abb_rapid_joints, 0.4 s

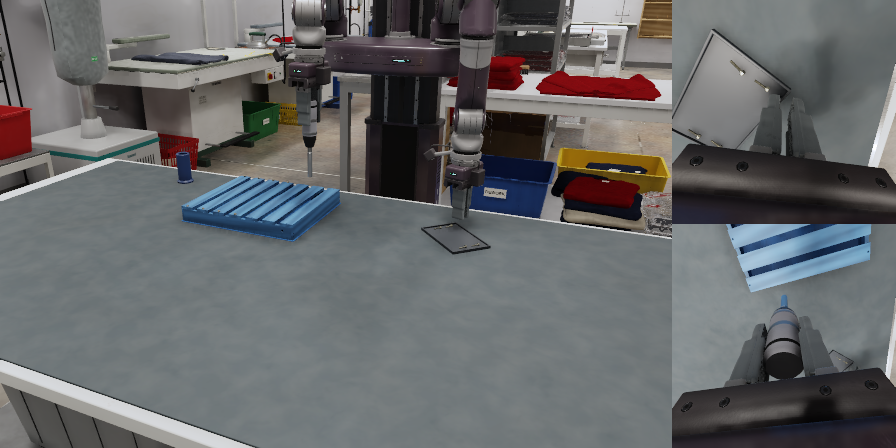R joints -20 40 20 81 -2 39 -63, 491 -35 268, 1 -2 -100, -100 9 -1, 33. L joints 20 55 45 84 -3 -4 54, 340 291 37, 1 0 -100, -95 32 -1, 12. Torso joints 843. Base. Camera 1628 515 532, -85 -36 -38, -39 92 0
T_ROB_R: MoveAbsJ [-20.2,39.6,19.7,81.3,-1.8,39.1,-63.5], vmax, fine, tool0;
T_ROB_R: g_MoveTo 33.2;
T_ROB_L: MoveAbsJ [20.2,55.5,44.9,83.8,-3.1,-4.5,54.4], vmax, fine, tool0;
T_ROB_L: g_MoveTo 11.8;
Set_torso [842.9];
Set_base [0.0,0.0,0.0];

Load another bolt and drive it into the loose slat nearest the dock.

T_ROB_R: MoveAbsJ [-25.3,37.8,19.1,82.0,-1.1,41.0,-58.9], vmax, fine, tool0;
T_ROB_R: g_MoveTo 0.0;
T_ROB_L: MoveAbsJ [20.1,55.7,44.9,83.5,-3.0,-4.5,54.2], vmax, fine, tool0;
